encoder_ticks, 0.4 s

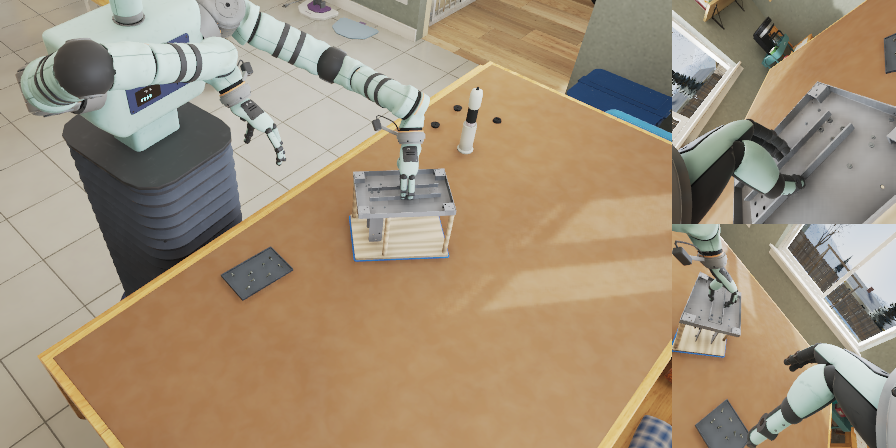R joints 125 41 -95 121 -129 88 -95, 405 7 1098, 0 0 -100, 100 0 0, 81, tips 13 -10 103, 18 89 104, 3 89 105. L joints 51 43 -25 68 96 -80 -11, 611 256 921, 1 -1 -100, -67 75 -1, 26, tips 13 -18 105, 18 -57 105, 3 -57 106. Torso joints 279. Base. Camera 1133 -672 1892, -43 55 -72, 78 62 1
3468,2510,962,3427,576,3052,964,81,13,-10,103,18,89,104,3,89,105,2624,2533,1758,2824,3143,1137,1924,26,13,-18,105,18,-57,105,3,-57,106,279,0,0,2048

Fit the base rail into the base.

3468,2511,962,3428,576,3052,964,81,13,-10,103,18,89,104,3,89,105,2631,2528,1759,2807,3152,1131,1908,11,12,-24,104,18,-53,104,3,-55,104,279,0,0,2048
